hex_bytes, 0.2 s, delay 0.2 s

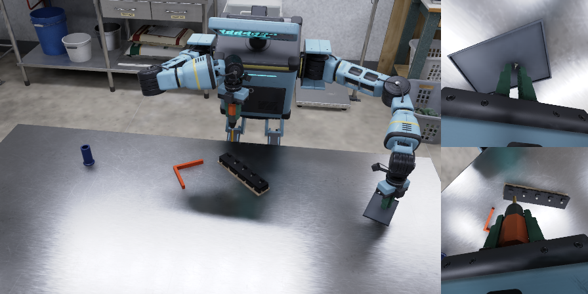R 48 883 1346, 0 100 0, 88 0 -48, 33. L 630 1118 1082, 0 100 0, 91 0 41, 13. Base. Camera 1133, 0 61 79, 100 0 0

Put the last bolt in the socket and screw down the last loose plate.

800800800800800800FF6800800800800800800FFA800800800
